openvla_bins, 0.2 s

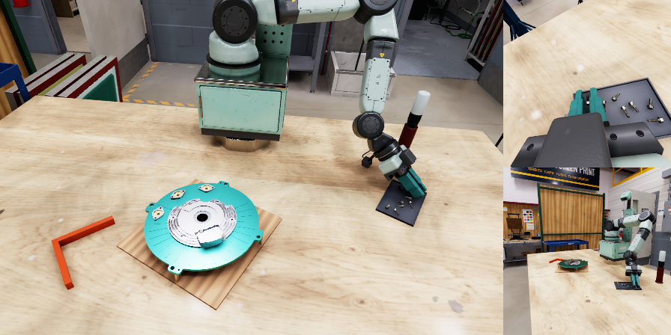R 452 63 869, 61 79 -1, -62 48 -62, 13. Camera 600, 3 -78 -62

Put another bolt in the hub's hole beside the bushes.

128 129 129 128 128 128 36
